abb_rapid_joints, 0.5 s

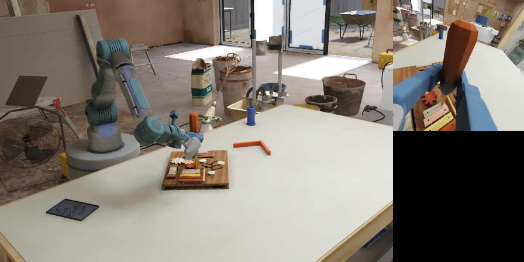R joints 14 39 91 61 89 46, 594 80 166, -8 92 -38, 100 8 1, 33. Torso joints 16. Base. Camera 1688 -879 713, -71 62 -34, 67 74 -5
MoveAbsJ [14.3,38.9,91.2,60.9,89.2,45.9], vmax, fine, tool0;
g_MoveTo 33.3;
Set_torso [15.7];
Set_base [0.0,0.0,0.0];

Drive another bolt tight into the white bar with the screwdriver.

MoveAbsJ [14.3,38.4,91.0,61.0,89.6,46.6], vmax, fine, tool0;
g_MoveTo 19.5;
